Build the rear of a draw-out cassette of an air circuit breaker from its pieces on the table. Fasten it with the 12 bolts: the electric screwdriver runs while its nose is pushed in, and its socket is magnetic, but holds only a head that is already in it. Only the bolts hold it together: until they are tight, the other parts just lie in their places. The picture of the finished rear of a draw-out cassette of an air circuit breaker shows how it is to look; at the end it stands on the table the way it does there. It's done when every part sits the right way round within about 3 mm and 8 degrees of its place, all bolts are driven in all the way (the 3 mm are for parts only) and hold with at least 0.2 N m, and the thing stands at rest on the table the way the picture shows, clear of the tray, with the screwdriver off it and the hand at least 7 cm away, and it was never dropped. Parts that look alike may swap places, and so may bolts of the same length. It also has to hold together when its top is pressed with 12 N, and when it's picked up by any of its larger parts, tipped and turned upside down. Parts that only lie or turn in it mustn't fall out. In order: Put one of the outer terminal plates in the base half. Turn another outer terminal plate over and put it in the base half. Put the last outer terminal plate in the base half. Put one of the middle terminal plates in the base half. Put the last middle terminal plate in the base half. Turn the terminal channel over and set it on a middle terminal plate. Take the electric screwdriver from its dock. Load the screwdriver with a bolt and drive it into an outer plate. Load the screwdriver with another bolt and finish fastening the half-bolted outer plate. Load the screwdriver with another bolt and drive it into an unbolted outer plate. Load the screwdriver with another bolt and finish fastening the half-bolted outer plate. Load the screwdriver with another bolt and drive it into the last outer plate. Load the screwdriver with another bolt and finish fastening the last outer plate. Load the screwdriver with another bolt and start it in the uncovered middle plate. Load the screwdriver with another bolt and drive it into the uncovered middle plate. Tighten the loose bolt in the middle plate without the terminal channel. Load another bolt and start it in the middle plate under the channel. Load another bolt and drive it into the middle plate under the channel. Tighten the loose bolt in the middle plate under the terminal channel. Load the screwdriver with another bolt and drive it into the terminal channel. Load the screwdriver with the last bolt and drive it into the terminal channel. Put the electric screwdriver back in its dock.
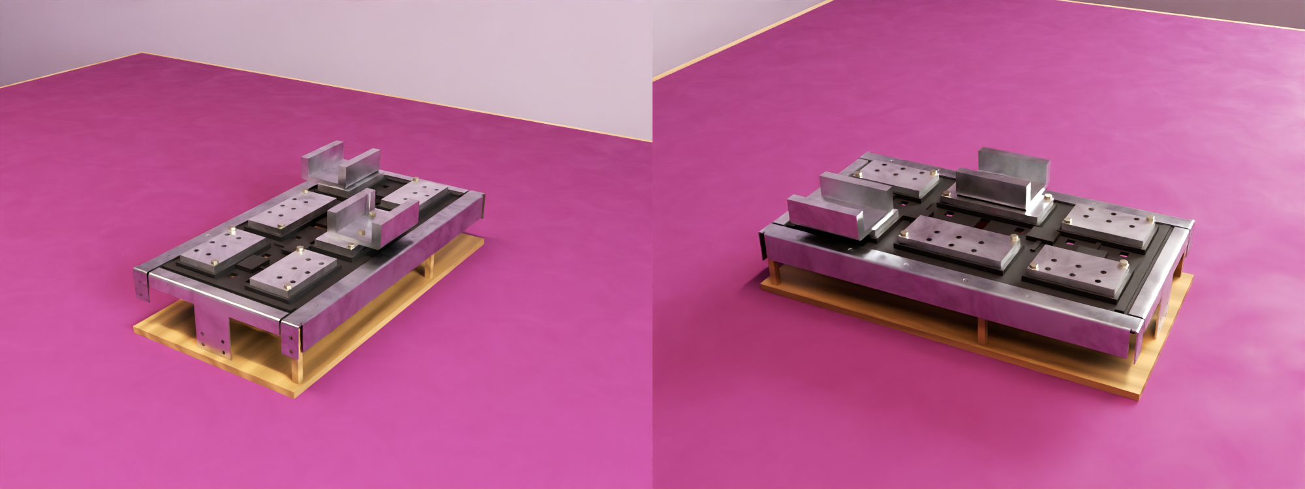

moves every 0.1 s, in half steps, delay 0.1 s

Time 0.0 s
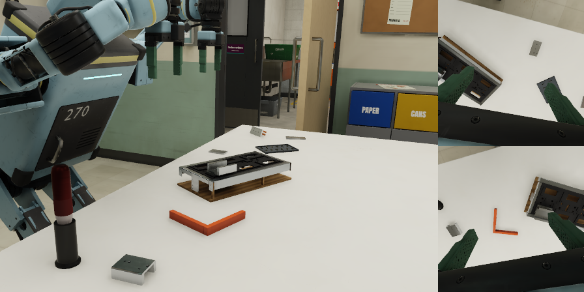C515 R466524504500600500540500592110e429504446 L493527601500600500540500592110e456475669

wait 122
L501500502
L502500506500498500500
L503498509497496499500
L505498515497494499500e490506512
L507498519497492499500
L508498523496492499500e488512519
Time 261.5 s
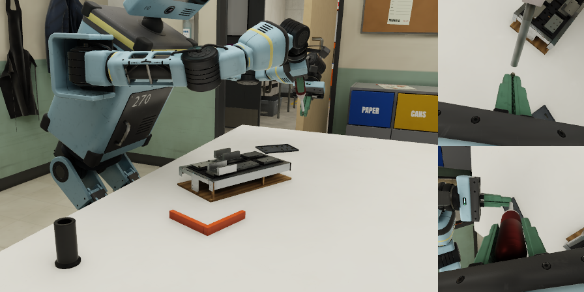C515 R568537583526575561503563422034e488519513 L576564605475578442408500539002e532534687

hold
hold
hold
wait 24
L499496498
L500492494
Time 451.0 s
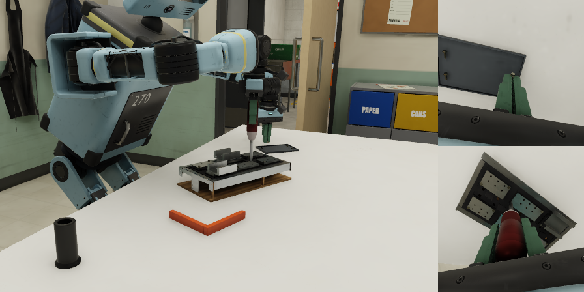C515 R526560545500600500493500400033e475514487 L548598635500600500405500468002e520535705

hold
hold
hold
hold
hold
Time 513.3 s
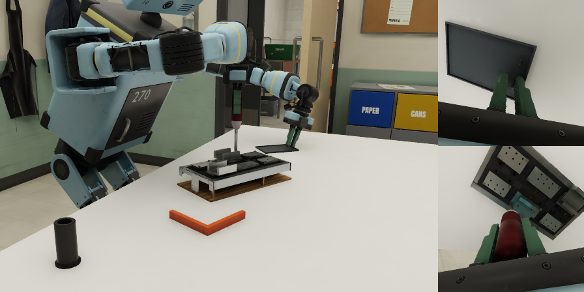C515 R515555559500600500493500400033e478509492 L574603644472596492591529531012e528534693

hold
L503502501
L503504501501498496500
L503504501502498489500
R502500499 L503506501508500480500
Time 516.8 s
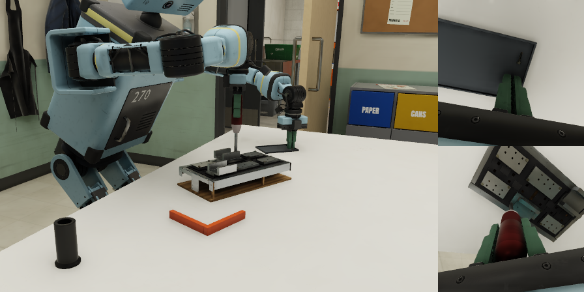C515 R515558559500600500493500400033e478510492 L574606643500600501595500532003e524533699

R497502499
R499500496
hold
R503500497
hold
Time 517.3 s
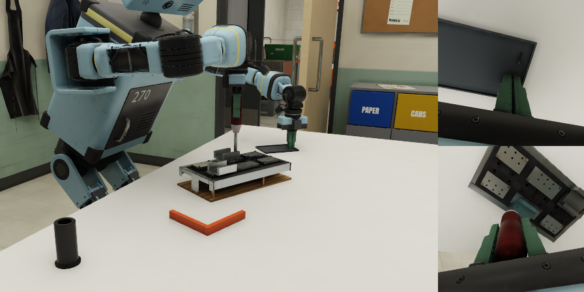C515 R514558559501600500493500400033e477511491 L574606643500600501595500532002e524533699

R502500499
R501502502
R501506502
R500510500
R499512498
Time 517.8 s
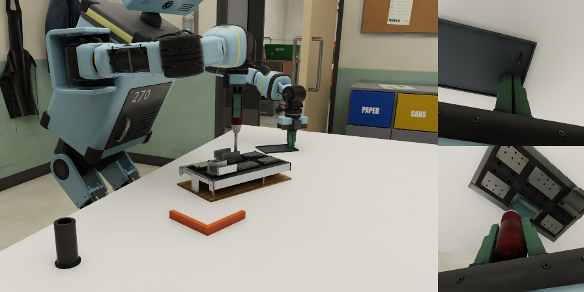C515 R515558559500600500493500400033e478511491 L574606643500600501595500532002e524533699

R499510498 L500504500500500500500
R500510500
hold
hold
hold
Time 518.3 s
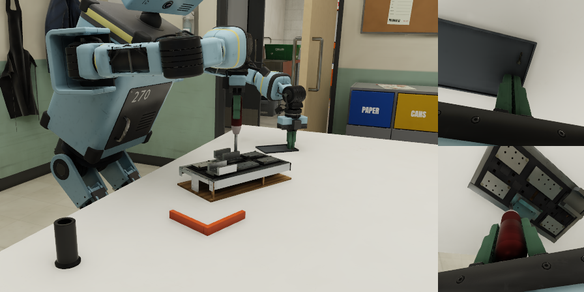C515 R515559559501600500493500400033e478511491 L574606643500600501595500532002e524533699

hold
hold
hold
hold
hold
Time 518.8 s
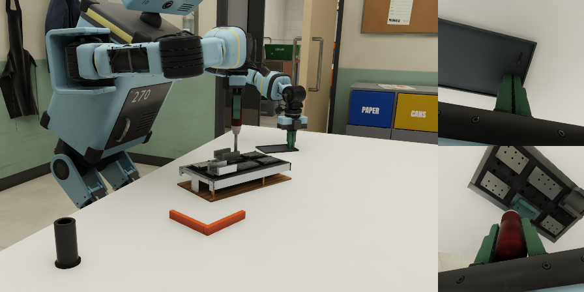C515 R515559559501600500493500400033e478511491 L574606643500600501595500532002e524533699

hold
hold
hold
hold
hold
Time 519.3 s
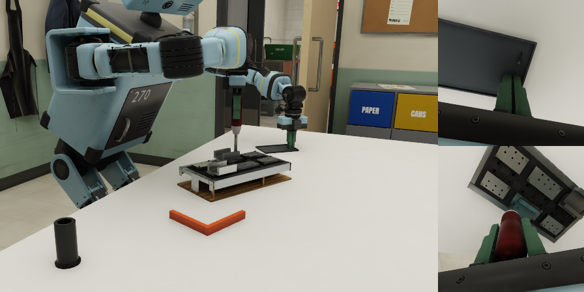C515 R515559559501600500493500400033e478511491 L574606643500600501595500532002e524533699

hold
hold
hold
hold
hold
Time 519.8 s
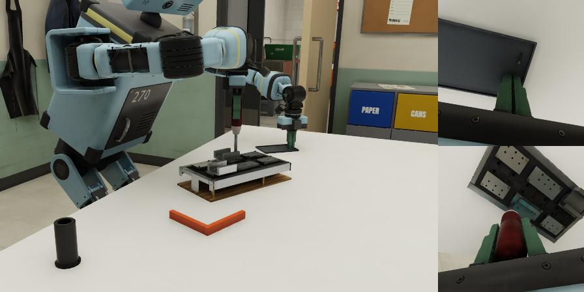C515 R515559559501600500493500400033e478511491 L574606643500600501595500532002e524533699

hold
hold
hold
hold
L500502500
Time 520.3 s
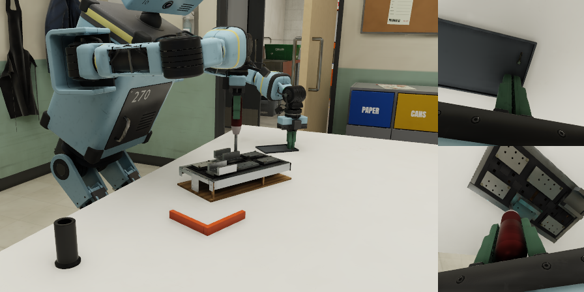C515 R515559559501600500493500400033e478511491 L574606643500600501595500532002e524533699

L500498500
R499508498 L500494500
L500484500
L500476500
L501470502
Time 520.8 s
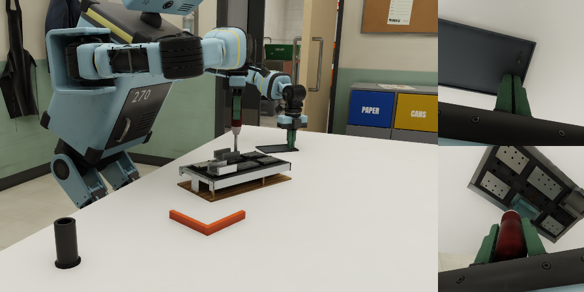C515 R515560559501600500493500400033e478511491 L574604643500600501595500532002e524532699

L501472502
L500478500
R501508497 L499488498
L500494500
hold
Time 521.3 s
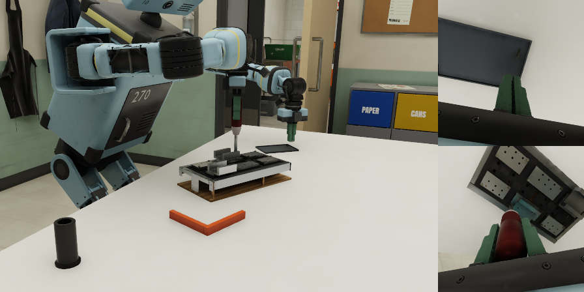C515 R515560559500600500493500400033e478512491 L574598644500600501595500532002e524530700

R500506500
hold
hold
hold
hold
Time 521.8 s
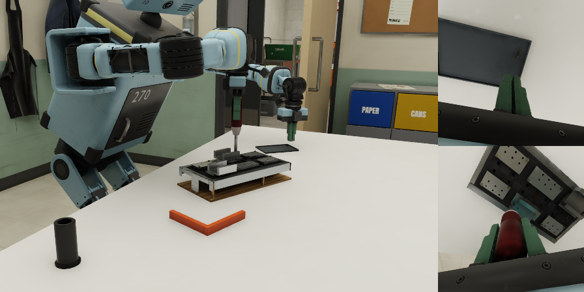C515 R515560559500600500493500400033e478512491 L574598644500600501595500532002e524530700

R500508500
hold
hold
hold
R499508498
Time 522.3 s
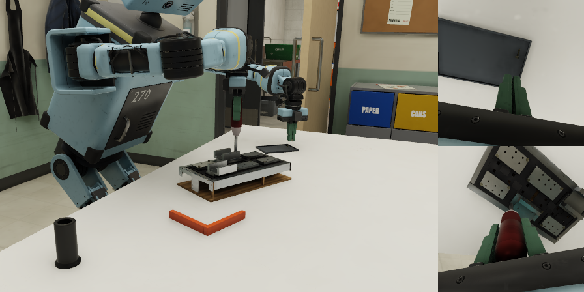C515 R515560559500600500493500400033e478512491 L574598644500600501595500532002e524530700

hold
hold
hold
R502508499
hold
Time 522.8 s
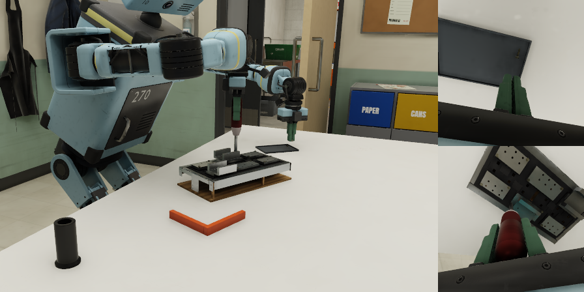C515 R515560559501600500493500400033e478512491 L574598644500600501595500532002e524530700

hold
R500508500
hold
hold
hold
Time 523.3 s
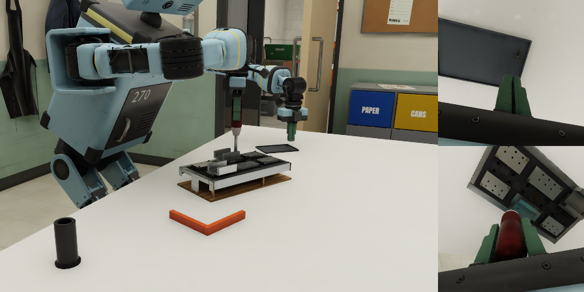C515 R515560559500600500493500400033e478512491 L574598644500600501595500532002e524530700

hold
hold
hold
hold
hold
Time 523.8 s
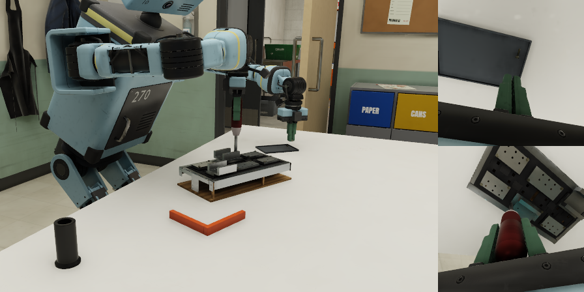C515 R515560559500600500493500400033e478512491 L574598644500600501595500532002e524530700

hold
hold
hold
hold
hold
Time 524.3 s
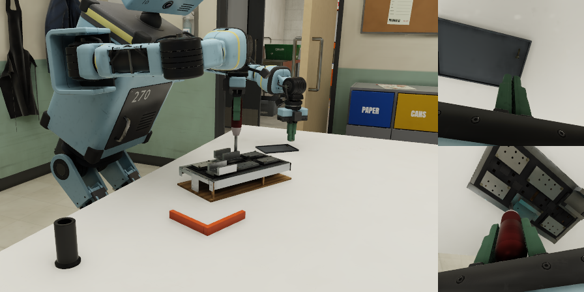C515 R515560559500600500493500400033e478512491 L574598644500600501595500532002e524530700

hold
hold
hold
hold
hold
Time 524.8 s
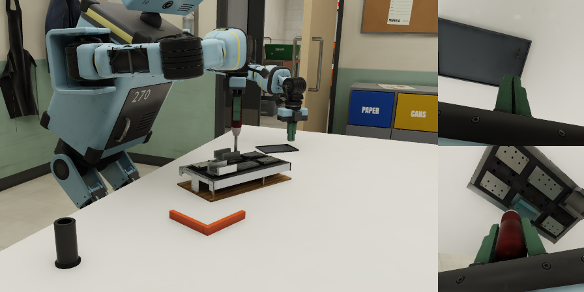C515 R515560559500600500493500400033e478512491 L574598644500600501595500532002e524530700

hold
hold
hold
hold
hold
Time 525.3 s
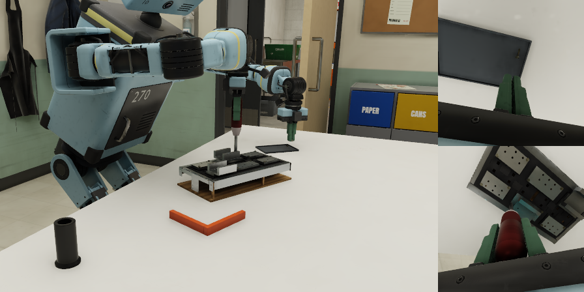C515 R515560559500600500493500400033e478512491 L574598644500600501595500532002e524530700

hold
hold
R500504500
R500496500
R500484500
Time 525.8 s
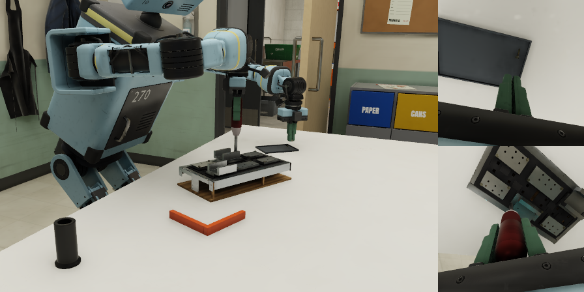C515 R515560559500600500493500400033e478512491 L574598644500600501595500532002e524530700

R500474500
R498456501
R497448499
R495448491 L500500500
R486454479
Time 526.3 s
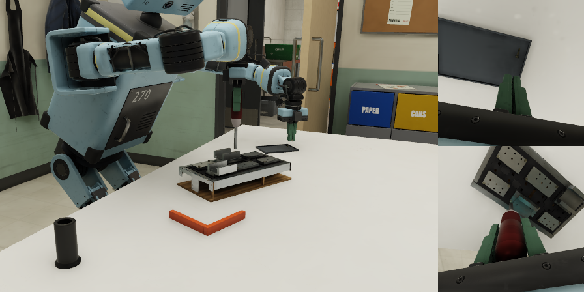C515 R514552559500600500493500400033e478507492 L574598644500600501595500532002e524530700

R476464462
R468478446
R464498441
R465516444
R474530458
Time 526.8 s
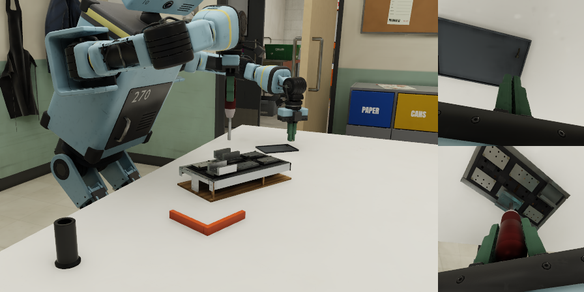C515 R508545548501600500493500400033e470505482 L574598644500600501595500532002e524530700

R484538474
R493538487
R499532496
R500522500
R498514501
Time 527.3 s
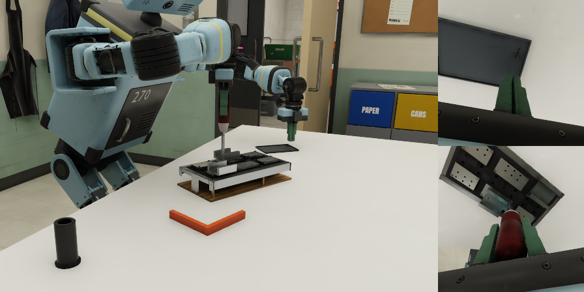C515 R504554541500600500493500400033e465511476 L574598644500600501595500532002e524530700

hold
R500500500
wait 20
R500500500
R500504500
R502506499
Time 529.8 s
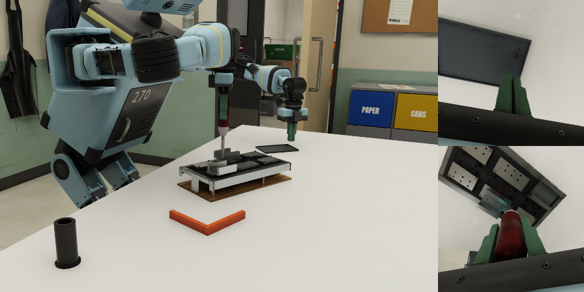C515 R504556541500600500493500400033e465512475 L574598644500600501595500532002e524530700

R500504500
R500502500
R499502498
R499502498
hold
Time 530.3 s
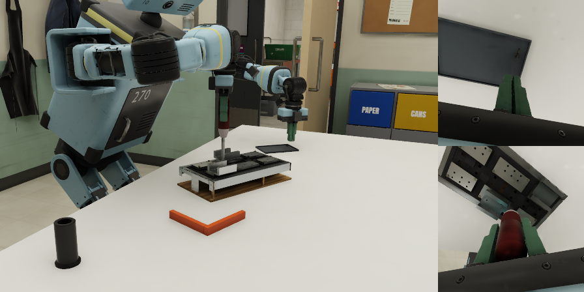C515 R504558541500600500493500400033e465513475 L574598644500600501595500532002e524530700

hold
hold
hold
hold
hold
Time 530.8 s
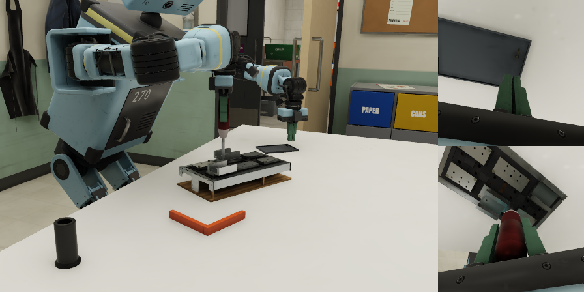C515 R504558541500600500493500400033e464513475 L574598644500600501595500532002e524530700

hold
hold
hold
hold
hold
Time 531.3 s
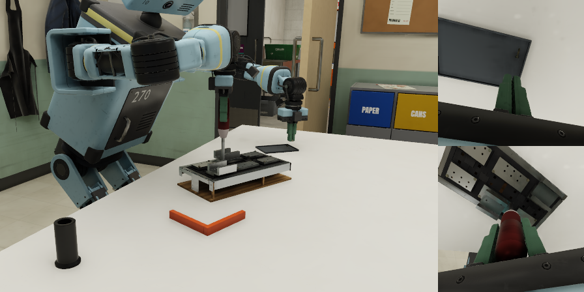C515 R504558541500600500493500400033e464513475 L574598644500600501595500532002e524530700

hold
R498500501
hold
R498500501
hold
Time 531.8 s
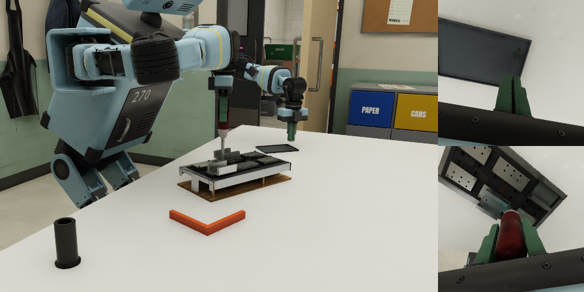C515 R504558541500600500493500400033e464513475 L574598644500600501595500532002e524530700

hold
hold
R502502499
R503504501e500496500
R501510502
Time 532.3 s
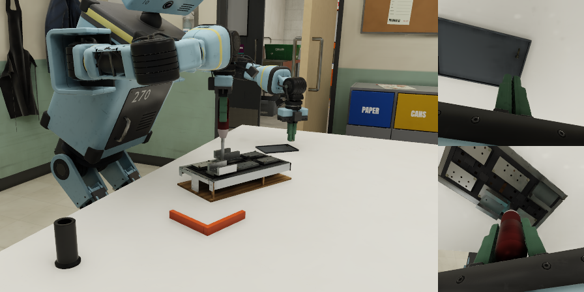C515 R504558541500600500493500400033e464513475 L574598644500600501595500532002e524530700

R500512500
R500514500
R500514500
R500514500
R500508500
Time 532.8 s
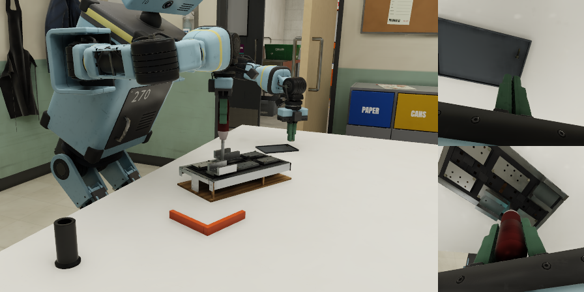C515 R504560541500600499493499400033e465513475 L574598644500600501595500532002e524530700

hold
hold
hold
hold
hold
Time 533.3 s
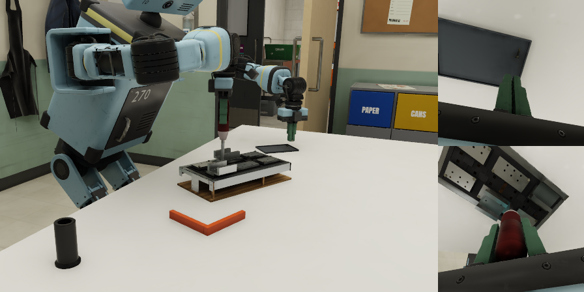C515 R504560541500600499493500400033e464513475 L574598644500600501595500532002e524530700

hold
hold
hold
hold
hold
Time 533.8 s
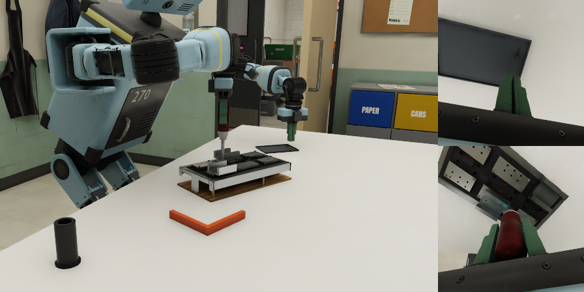C515 R504560541500600499493500400033e464513475 L574598644500600501595500532002e524530700

hold
hold
hold
hold
hold
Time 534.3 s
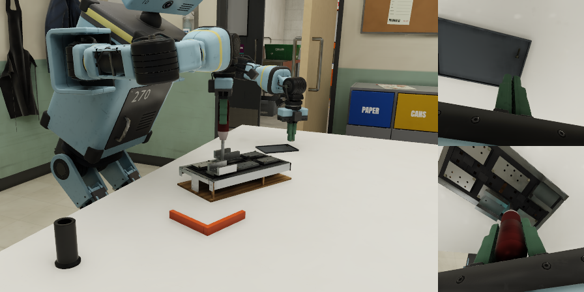C515 R504560541500600499493500400033e464513475 L574598644500600501595500532002e524530700

hold
hold
hold
hold
hold
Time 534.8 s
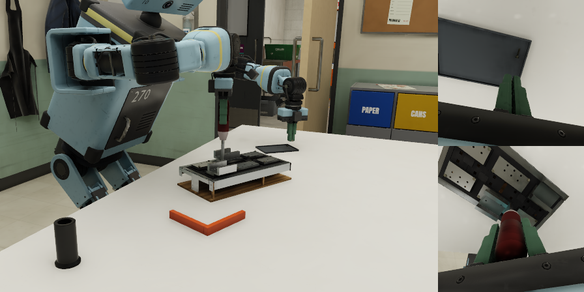C515 R504560541500600500493500400033e464513475 L574598644500600501595500532002e524530700

hold
R500508500
hold
R502510499
hold
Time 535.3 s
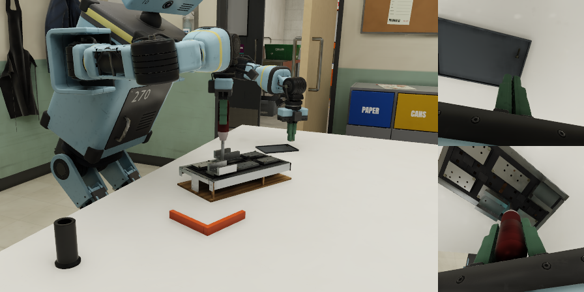C515 R504560541500600500493500400033e464513475 L574598644500600501595500532002e524530700

hold
R500508500
hold
hold
hold
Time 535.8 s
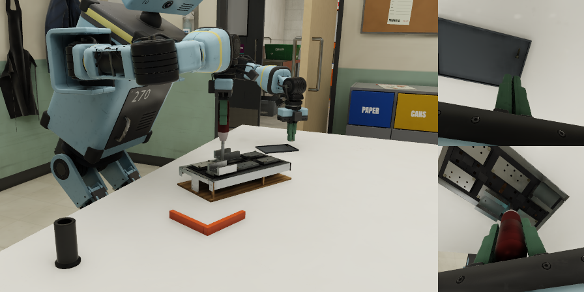C515 R504560541500600500493500400033e464514475 L574598644500600501595500532002e524530700

hold
hold
R500510500
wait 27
R500506500 L501498496498502501500
R500500500 L502494489494504502500
R502490499 L506488481491510503500
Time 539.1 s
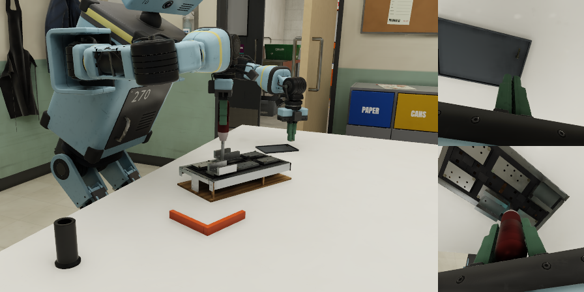C515 R504560541500600500493500400033e464514475 L574598643500600500595500532002e524530700

R502478499 L507480472487516505500
R502462499 L508472463481522507500
R501448502 L508466457479524506500
R509446507504500499500 L508464452477526506500
R522448513508500497500 L508464450474528505500
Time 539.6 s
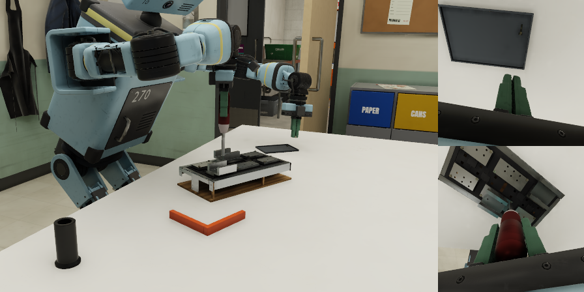C515 R504553541500600500493500400033e465510476 L576591635495599487598508516002e526530698

R542450521513500493500 L506464451474526505500
R562454531518500491500 L505464454473526503500
R578460540524500489500 L503462454473526501500
R589466547527500486500 L502462453473524501500
R594472549527500486500 L500460453473524501500
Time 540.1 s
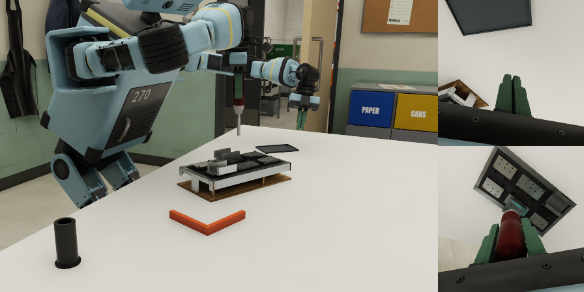C515 R517540548506599514494514401033e469507481 L578581622485593465599511488002e529530693

R594476549527500486500 L498458454472524499500e509496484
R595480551527500486500e532508542 L495458457471522497500
R595482553529500485500 L495458462473520497500
R595486557529500485500 L492462467480516499500
R594494560527500486500 L492470471487510498500
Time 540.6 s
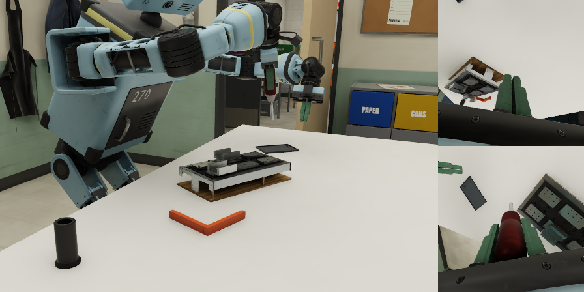C515 R542534562516591539497540408033e478509493 L578570610478582447594503465002e531530688

R588498562525502487500 L494476479491504499500
R578504564523502487500 L495486487
R561510557519500489500 L496494495
R543516544516500490500 L497498499
R525516529511502494500
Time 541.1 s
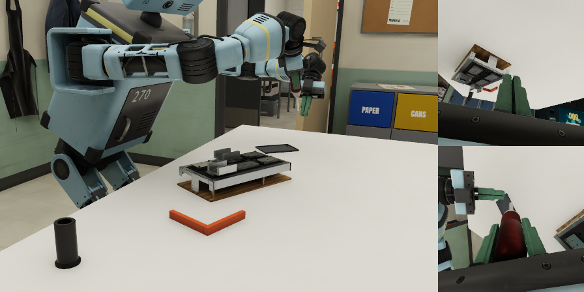C515 R564535579525578558502559419033e487514510 L576565605475578443592500461002e532529687

R512510517
R505504507 L500500500500502500500
L500498500
R500500500
L500500500
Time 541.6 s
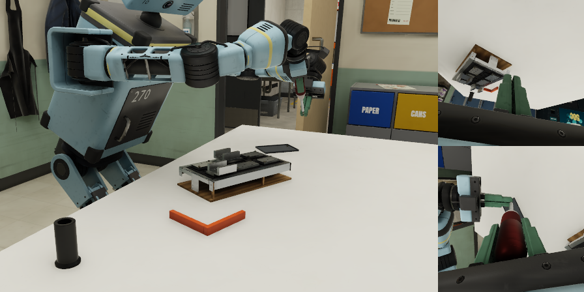C515 R567537583527575561503563422033e488517513 L576564605475578443592500460002e532529686

hold
hold
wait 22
L497496499
L497494497
L497492497
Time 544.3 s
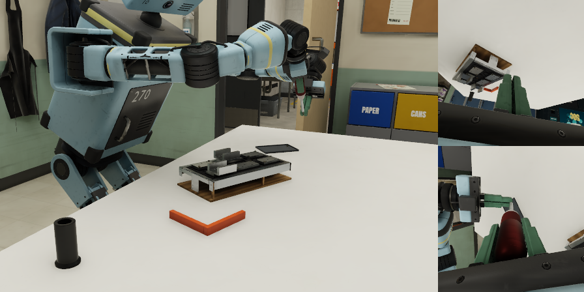C515 R567537583527575561503562422033e488517513 L576564605475578443592500460002e532529686

L499494496
L499494496
L499496496
L499496496
hold
